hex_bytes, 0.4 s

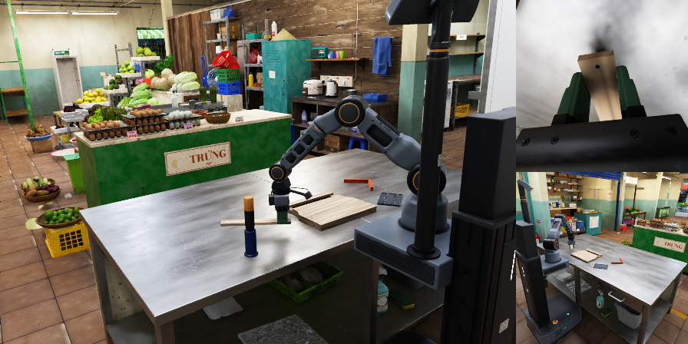R 67 605 1444, 0 100 0, -1 0 -100, 33. Base. Camera 1415, -1 28 96, 100 4 0

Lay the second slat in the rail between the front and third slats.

A7B4BD6878597F3652C07800800800
